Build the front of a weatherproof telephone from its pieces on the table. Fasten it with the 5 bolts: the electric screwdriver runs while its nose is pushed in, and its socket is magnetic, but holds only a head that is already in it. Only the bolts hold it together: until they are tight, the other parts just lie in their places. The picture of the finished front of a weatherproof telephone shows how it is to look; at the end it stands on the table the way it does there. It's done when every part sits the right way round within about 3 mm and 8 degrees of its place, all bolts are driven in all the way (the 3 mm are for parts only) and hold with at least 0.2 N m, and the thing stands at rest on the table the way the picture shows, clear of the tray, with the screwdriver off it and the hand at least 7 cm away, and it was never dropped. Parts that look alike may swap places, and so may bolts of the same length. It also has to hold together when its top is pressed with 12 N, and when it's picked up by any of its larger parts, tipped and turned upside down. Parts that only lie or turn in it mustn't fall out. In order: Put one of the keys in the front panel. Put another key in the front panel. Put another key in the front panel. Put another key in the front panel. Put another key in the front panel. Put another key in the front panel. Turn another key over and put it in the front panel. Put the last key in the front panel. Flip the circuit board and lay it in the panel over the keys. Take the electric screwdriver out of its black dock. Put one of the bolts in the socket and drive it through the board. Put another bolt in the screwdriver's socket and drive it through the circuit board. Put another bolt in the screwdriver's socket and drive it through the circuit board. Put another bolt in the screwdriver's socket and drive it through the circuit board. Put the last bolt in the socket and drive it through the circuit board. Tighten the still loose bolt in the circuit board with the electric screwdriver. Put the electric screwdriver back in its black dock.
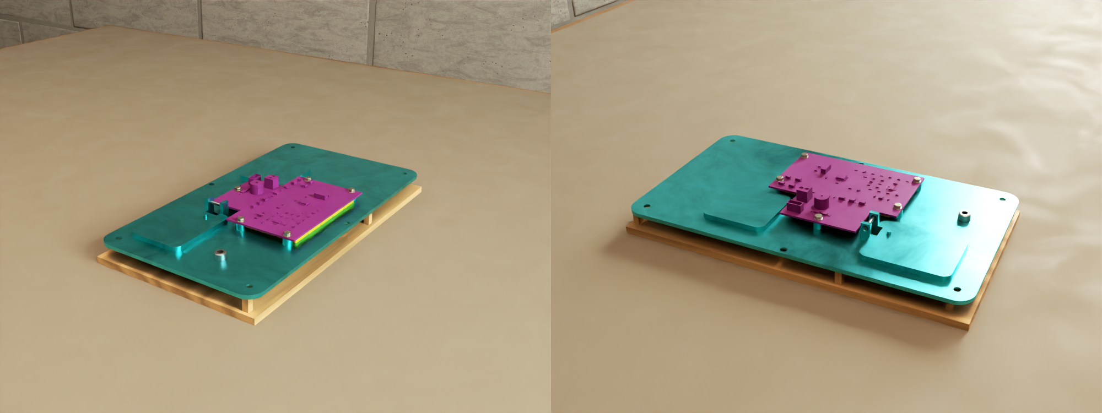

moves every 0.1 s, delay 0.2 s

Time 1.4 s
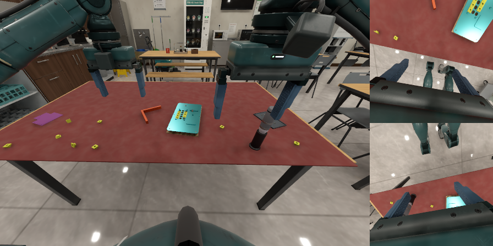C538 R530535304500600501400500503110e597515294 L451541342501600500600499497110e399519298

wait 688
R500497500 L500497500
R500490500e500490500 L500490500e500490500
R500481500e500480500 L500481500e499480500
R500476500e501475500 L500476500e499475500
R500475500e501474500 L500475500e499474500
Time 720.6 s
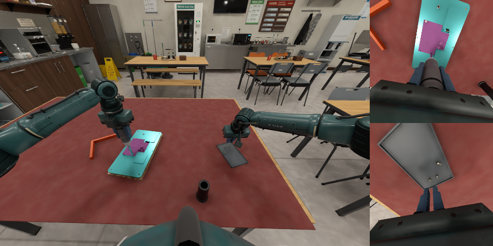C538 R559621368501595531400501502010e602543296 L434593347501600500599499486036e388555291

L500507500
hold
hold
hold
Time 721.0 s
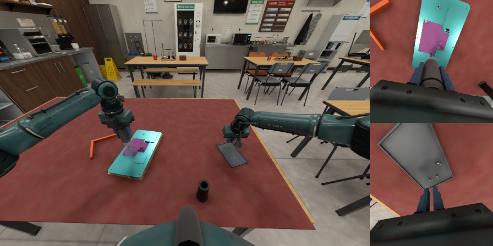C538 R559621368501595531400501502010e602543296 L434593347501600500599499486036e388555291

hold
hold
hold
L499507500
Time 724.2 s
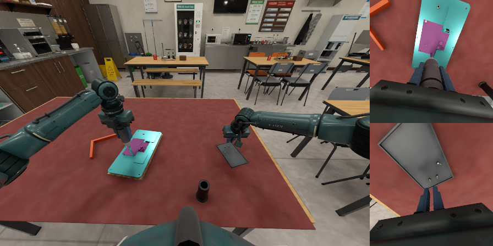C538 R559621368501595531400501502010e602543296 L434593347501600500599499486036e390560291

hold
hold
hold
hold
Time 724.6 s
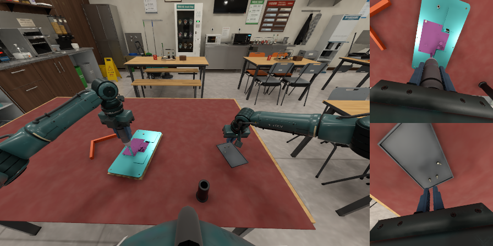C538 R559621368501595531400501502010e602543296 L434593347501600500599499486036e390560291

hold
hold
hold
hold
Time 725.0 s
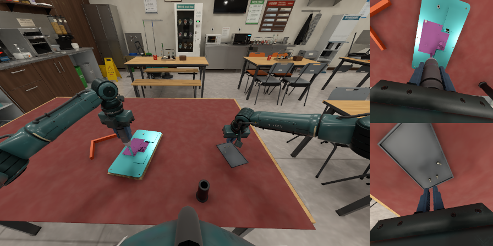C538 R559621368501595531400501502010e602543296 L434593347501600500599499486036e390560291

hold
hold
hold
hold
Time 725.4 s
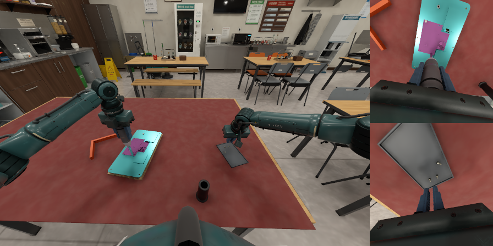C538 R559621368501595531400501502010e602543296 L434593347501600500599499486036e390560291

hold
hold
hold
hold
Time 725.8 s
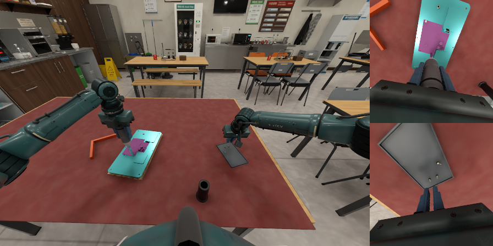C538 R559621368501595531400501502010e602543296 L434593347501600500599499486036e390560291

hold
hold
hold
hold
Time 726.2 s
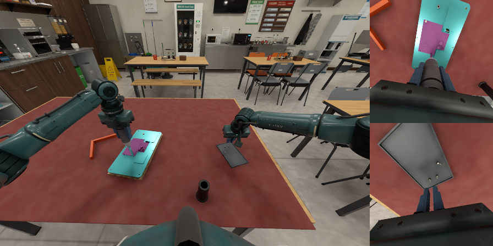C538 R559621368501595531400501502010e602543296 L434593347501600500599499486036e390560291

hold
hold
hold
hold
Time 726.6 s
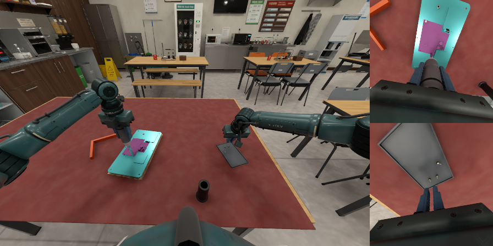C538 R559621368501595531400501502010e602543296 L434593347501600500599499486036e390560291

hold
hold
hold
hold
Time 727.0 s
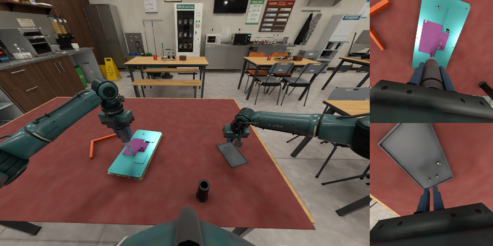C538 R559621368501595531400501502010e602543296 L434593347501600500599499486036e390560291

hold
hold
hold
hold
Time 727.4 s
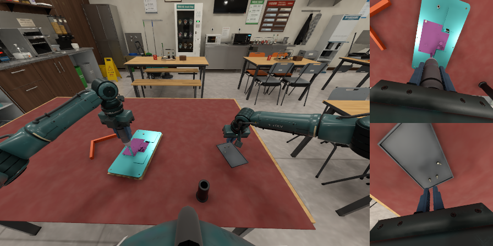C538 R559621368501595531400501502010e602543296 L434593347501600500599499486036e390560291

hold
hold
hold
hold
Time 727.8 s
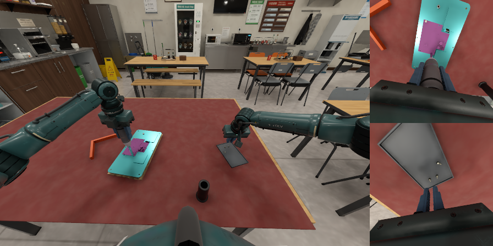C538 R559621368501595531400501502010e602543296 L434593347501600500599499486036e390560291

hold
hold
hold
hold
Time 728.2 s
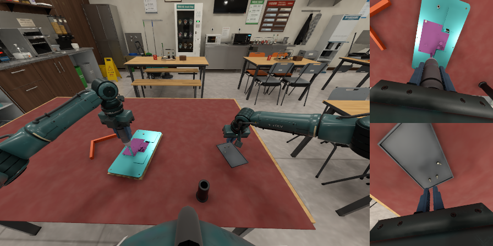C538 R559621368501595531400501502010e602543296 L434593347501600500599499486036e390560291

hold
hold
hold
hold
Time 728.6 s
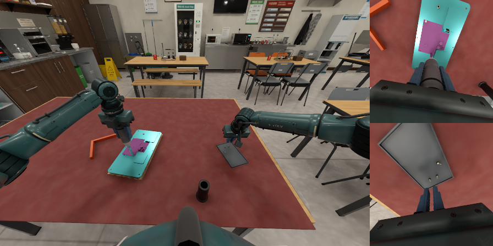C538 R559621368501595531400501502010e602543296 L434593347501600500599499486036e390560291

hold
hold
hold
hold
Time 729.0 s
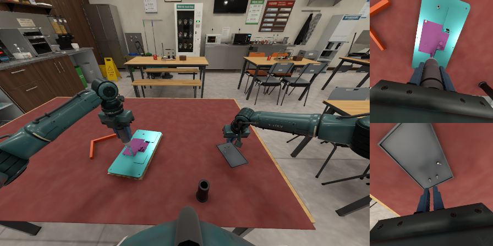C538 R559621368501595531400501502010e602543296 L434593347501600500599499486036e390560291

hold
hold
hold
hold
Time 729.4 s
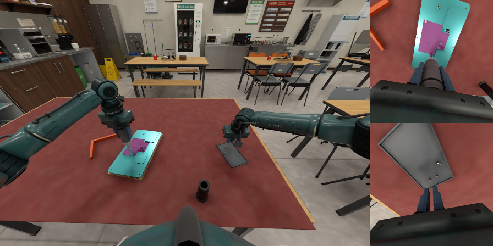C538 R559621368501595531400501502010e602543296 L434593347501600500599499486036e390560291

hold
hold
hold
hold
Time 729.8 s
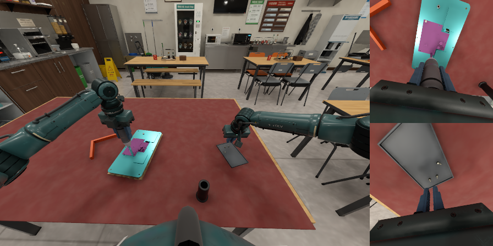C538 R559621368501595531400501502010e602543296 L434593347501600500599499486036e390560291

hold
hold
hold
hold
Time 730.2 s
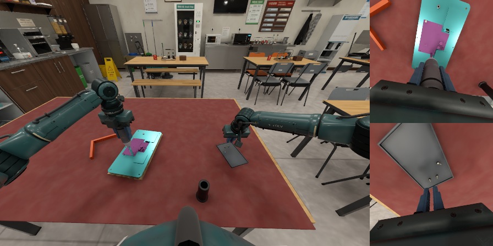C538 R559621368501595531400501502010e602543296 L434593347501600500599499486036e390560291

hold
hold
hold
hold
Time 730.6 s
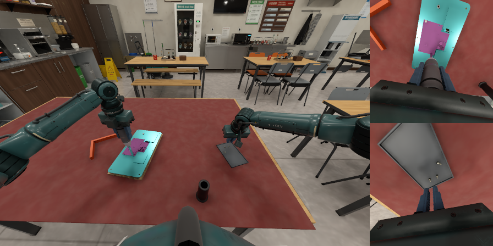C538 R559621368501595531400501502010e602543296 L434593347501600500599499486036e390560291

hold
hold
hold
hold
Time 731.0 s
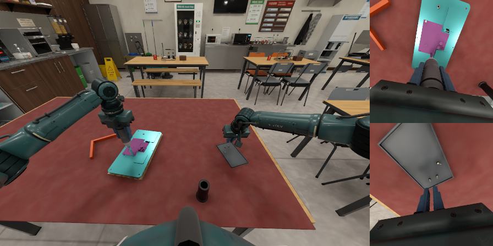C538 R559621368501595531400501502010e602543296 L434593347501600500599499486036e390560291

hold
hold
hold
hold
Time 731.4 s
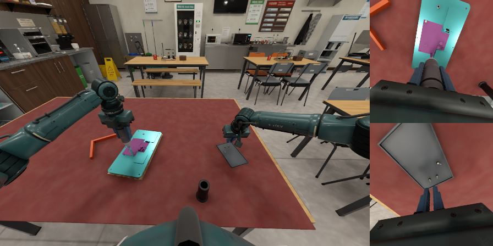C538 R559621368501595531400501502010e602543296 L434593347501600500599499486036e390560291

hold
hold
hold
hold
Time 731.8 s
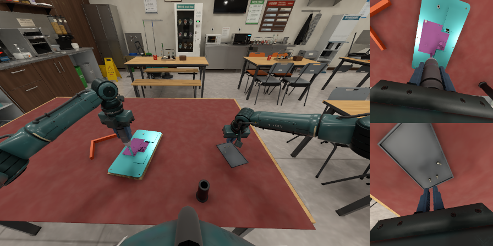C538 R559621368501595531400501502010e602543296 L434593347501600500599499486036e390560291

hold
hold
hold
hold
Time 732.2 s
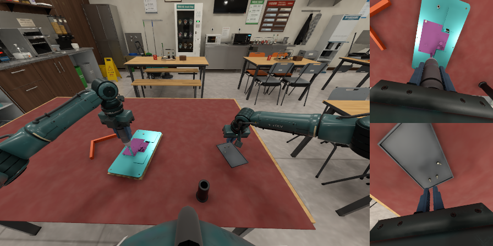C538 R559621368501595531400501502010e602543296 L434593347501600500599499486036e390560291

hold
hold
hold
hold
